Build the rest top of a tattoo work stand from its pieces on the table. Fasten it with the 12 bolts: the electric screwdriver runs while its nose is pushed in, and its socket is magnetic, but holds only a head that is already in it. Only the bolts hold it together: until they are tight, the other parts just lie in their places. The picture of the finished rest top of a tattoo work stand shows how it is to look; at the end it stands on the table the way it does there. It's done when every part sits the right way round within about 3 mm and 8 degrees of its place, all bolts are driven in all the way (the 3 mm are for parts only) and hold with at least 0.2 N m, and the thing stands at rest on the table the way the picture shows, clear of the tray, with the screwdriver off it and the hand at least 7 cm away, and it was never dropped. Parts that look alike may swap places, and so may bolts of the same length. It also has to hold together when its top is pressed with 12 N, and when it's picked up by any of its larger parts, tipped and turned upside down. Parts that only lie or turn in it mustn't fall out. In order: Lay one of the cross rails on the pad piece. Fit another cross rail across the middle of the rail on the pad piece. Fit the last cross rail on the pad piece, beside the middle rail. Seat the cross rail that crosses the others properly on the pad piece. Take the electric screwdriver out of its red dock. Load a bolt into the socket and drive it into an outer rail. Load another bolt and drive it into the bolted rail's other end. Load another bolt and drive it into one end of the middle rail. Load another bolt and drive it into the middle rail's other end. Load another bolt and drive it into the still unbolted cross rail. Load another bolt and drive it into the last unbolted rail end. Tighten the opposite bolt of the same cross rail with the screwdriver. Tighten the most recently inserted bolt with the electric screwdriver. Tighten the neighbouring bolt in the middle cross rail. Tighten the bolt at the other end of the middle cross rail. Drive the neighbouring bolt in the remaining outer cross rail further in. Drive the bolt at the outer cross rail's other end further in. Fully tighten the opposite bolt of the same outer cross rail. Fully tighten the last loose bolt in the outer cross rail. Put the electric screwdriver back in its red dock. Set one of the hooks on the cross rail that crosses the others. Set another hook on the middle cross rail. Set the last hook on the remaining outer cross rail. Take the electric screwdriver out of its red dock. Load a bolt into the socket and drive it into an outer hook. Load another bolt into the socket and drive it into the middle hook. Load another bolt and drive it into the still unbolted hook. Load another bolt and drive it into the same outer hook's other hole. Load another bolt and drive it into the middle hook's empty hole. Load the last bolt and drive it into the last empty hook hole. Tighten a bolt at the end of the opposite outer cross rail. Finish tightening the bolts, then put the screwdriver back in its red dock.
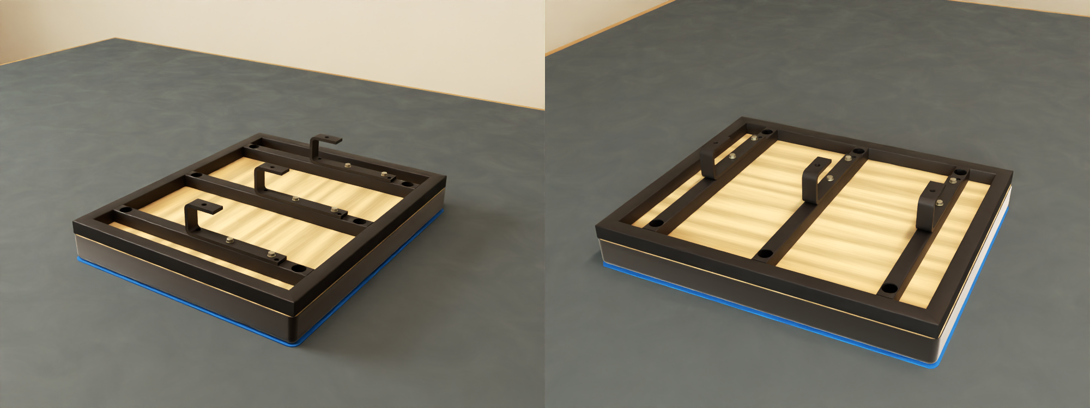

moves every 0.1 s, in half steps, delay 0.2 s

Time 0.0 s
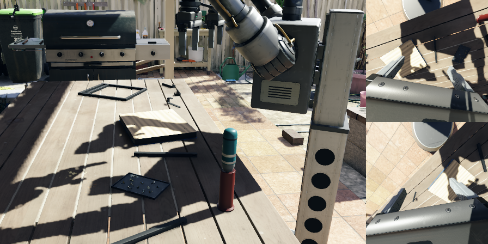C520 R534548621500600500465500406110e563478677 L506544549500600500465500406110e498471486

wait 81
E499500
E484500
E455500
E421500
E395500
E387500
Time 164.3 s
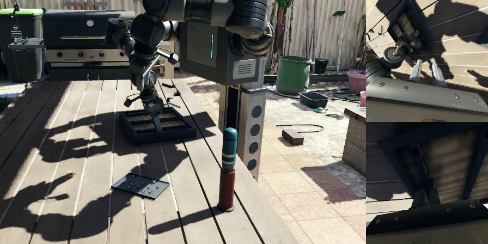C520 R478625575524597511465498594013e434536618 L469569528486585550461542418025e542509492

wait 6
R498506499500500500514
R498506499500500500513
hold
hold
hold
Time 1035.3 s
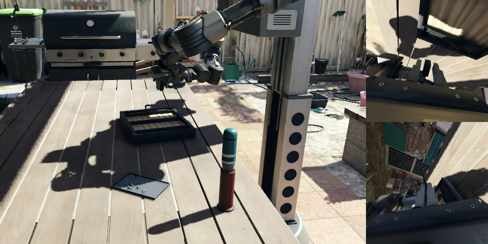C520 R471593647408512462486579559003e537572732 L477598637485579559408512462029e509531538

L500502502
hold
L500498500500500500471
hold
hold
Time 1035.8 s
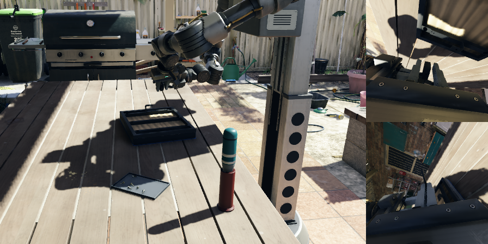C520 R471593647408512462485579559003e537572732 L477600638485579560408512462029e509532539

hold
hold
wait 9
R500500500500500500514
R500500500500500500512
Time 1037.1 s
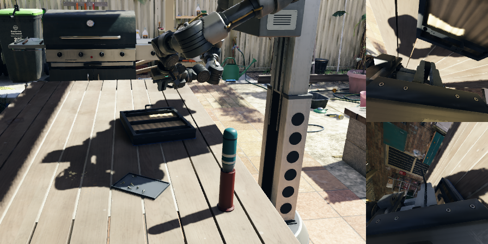C520 R471593647408512462485579559003e537572732 L477600638485579560408512462013e509532539

hold
hold
hold
R510498504
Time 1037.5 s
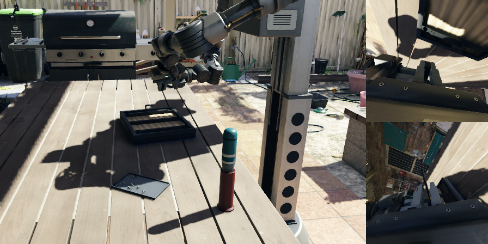C520 R471593647408512462485579559015e537572732 L477600638486579560408512462013e509532539

R522496509
R541494516e547504518
R555494523
R555494523e559500523 L500500494496504504500
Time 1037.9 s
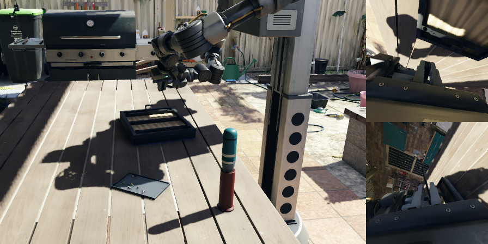C520 R475593648408512462486579559015e540572734 L477600637486579560408512462013e509532539

R543492516 L499504488492512508500
R524496509 L495510474483526515500
L492516462475542521500
L488518449467556526500
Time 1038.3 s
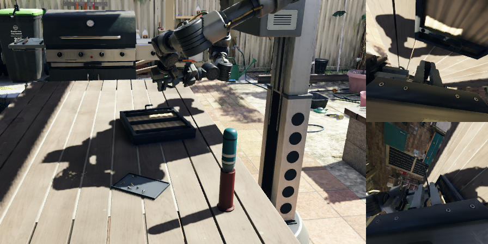C520 R484592652408512462485579559015e549571737 L477601635486581556405505469013e508530540

L489522441461568528500e467436522
L489522435459574528500
L489522435461576524500
L489522435461578520500
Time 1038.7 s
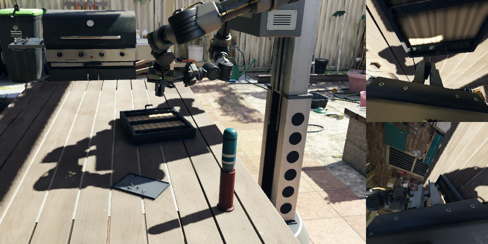C520 R484592652408512462485579559015e549572737 L474605624491591540402484514013e502519543

L489522435461580516500
L489520435463580512500e480450549
L487520435466580506500
L489522441470572503500
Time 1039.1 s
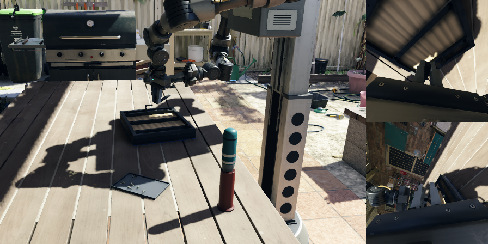C520 R484592652408512462485579559015e549571737 L472609612496598519426484566013e498510551

R502500500 L490526451474562501500
L496530466482544501500
L497530480490526500500
L500526490494512500500
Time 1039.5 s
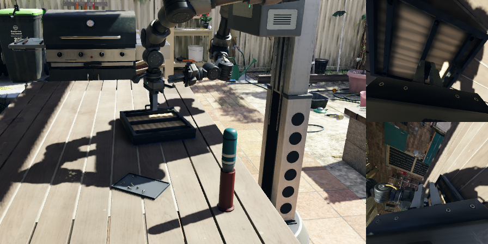C520 R484592652408512462485579559015e549571737 L470613602500600503458497591013e497506558

L500518496
L500510500
hold
hold
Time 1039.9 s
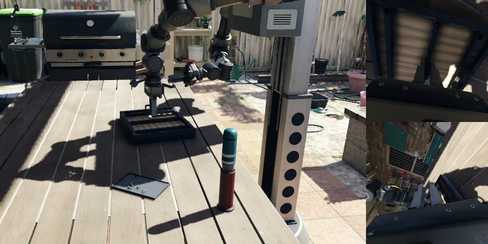C520 R484592652408512462485579559015e549571737 L470618601500600499466500594013e497509562

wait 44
L500504502
L500508502502500500500
L502510502e504518494
L502512502502502500500
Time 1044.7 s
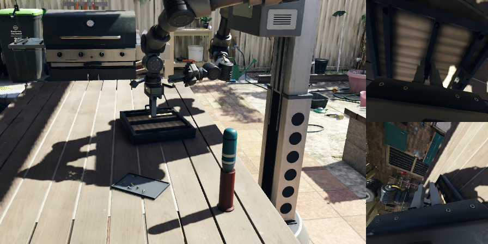C520 R484592652408512462485579559015e549571737 L470619601500600500466500594013e497510562

L502512502
L500508500
L500506500
hold
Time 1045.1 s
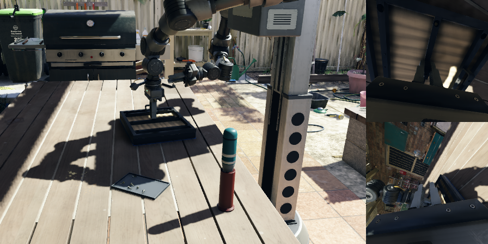C520 R484592652408512462485579559015e549571737 L470621601500600501467499594013e498512562

L500504500
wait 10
L502502502
hold
hold
L500502502
hold
L498502500
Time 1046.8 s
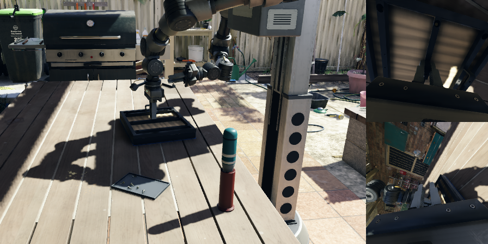C520 R484592652408512462485579559015e549571737 L470621601500600501467499594013e498513562

hold
L502502498
hold
L500504500
hold
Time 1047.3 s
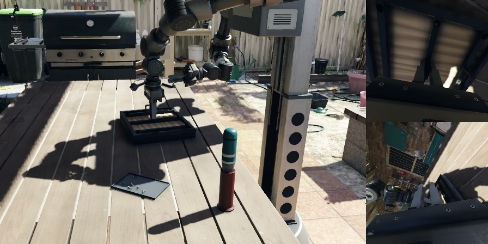C520 R484592652408512462485579559015e549571737 L470621601500600501467499594013e498513562

hold
hold
hold
hold
hold
